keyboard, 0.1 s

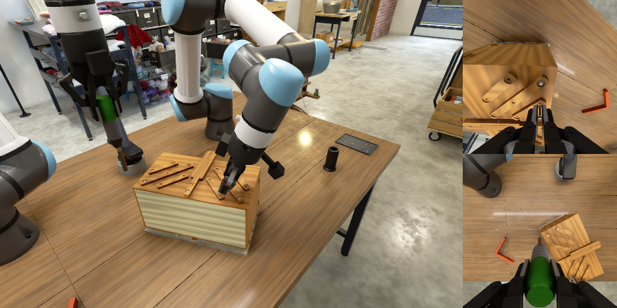R -267 223 502, 0 100 0, 70 0 72, 31. L -23 404 463, -37 92 10, -24 0 -97, 6. Camera 619, -1 57 82, 100 3 0

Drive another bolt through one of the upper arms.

R> x10 L> f1 x5
